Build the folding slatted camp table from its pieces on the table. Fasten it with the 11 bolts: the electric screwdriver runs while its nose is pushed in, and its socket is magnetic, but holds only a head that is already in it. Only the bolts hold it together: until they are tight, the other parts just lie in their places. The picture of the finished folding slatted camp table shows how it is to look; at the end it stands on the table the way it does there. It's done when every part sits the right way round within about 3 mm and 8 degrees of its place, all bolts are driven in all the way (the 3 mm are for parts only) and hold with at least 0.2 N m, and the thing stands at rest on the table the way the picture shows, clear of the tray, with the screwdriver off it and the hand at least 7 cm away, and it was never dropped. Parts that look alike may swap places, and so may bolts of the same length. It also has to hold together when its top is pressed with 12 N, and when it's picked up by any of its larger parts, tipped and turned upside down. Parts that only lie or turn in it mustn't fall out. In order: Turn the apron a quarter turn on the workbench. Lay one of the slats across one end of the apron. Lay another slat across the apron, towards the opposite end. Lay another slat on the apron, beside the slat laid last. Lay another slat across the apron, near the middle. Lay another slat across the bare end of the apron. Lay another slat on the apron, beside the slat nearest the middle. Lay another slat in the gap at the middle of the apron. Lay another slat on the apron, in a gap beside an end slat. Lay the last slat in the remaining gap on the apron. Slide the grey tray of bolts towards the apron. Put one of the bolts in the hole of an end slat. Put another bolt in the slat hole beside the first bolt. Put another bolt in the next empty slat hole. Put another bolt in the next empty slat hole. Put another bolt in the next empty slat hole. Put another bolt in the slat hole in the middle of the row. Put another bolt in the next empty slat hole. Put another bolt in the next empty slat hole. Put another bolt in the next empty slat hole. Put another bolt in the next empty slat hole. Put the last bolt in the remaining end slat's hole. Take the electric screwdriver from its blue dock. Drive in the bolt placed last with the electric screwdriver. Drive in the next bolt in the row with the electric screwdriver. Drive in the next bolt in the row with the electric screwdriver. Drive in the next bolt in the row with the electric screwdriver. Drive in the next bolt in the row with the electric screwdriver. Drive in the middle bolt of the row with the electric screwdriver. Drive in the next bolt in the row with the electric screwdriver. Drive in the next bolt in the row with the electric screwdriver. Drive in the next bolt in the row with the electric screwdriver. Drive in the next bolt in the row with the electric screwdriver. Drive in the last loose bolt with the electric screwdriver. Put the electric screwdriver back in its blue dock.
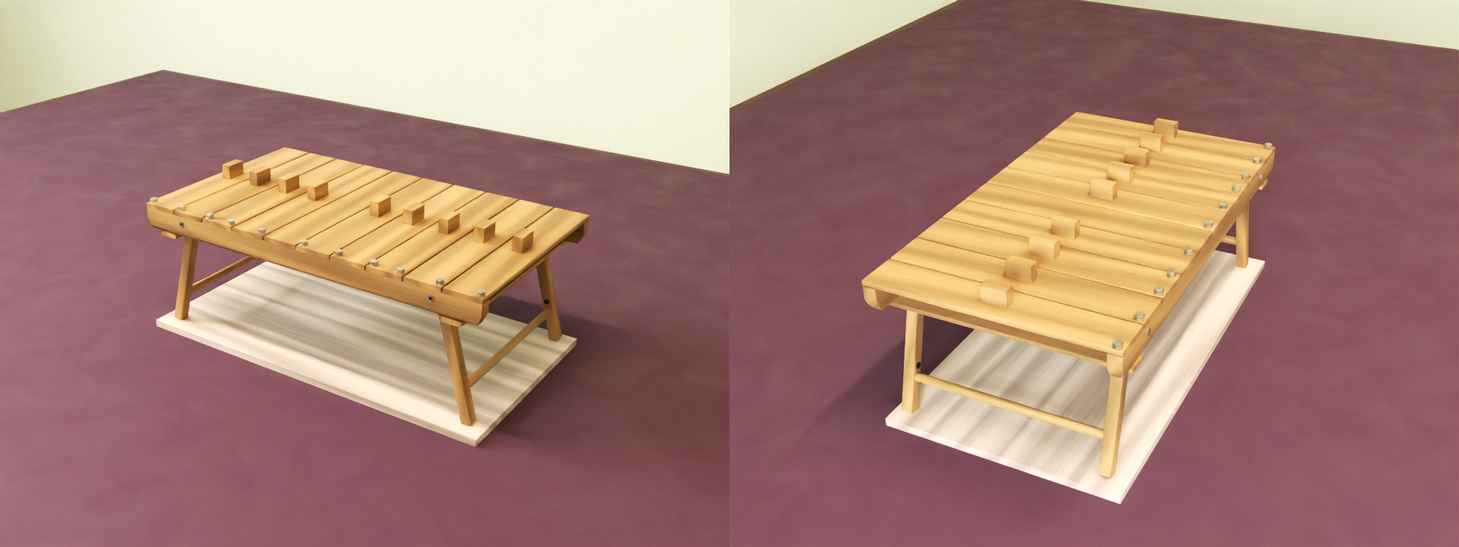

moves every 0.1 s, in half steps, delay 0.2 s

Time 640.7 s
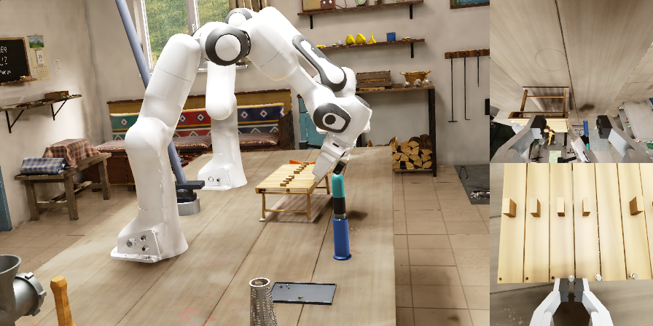C513 R548617685449583522538499592006e483503640 L585608773485591461593500464060e501487804

hold
hold
hold
hold
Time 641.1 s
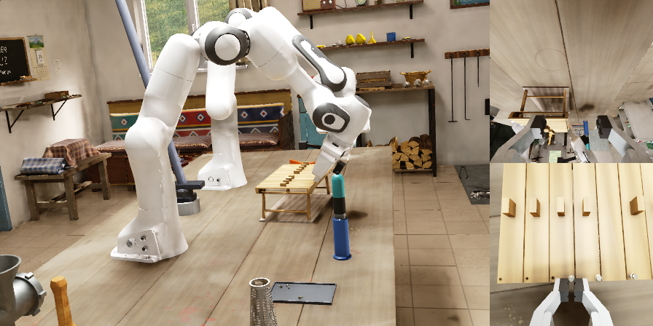C513 R548617685450584522538499592006e483503640 L585608773485591461593500464060e501487804

hold
hold
hold
hold
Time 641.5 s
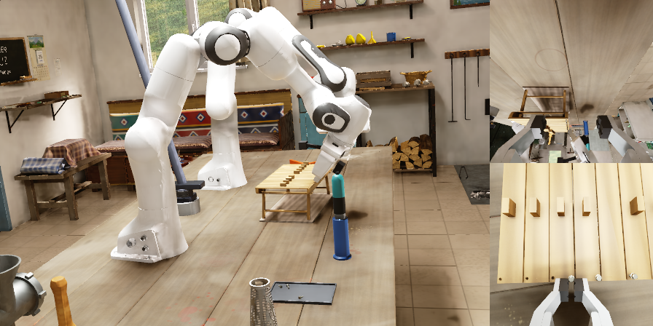C513 R548617685450584522538499592006e483503640 L585608773485591461593500464060e501487804

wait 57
R500500500500500500515
R500500500500500500505
hold
hold
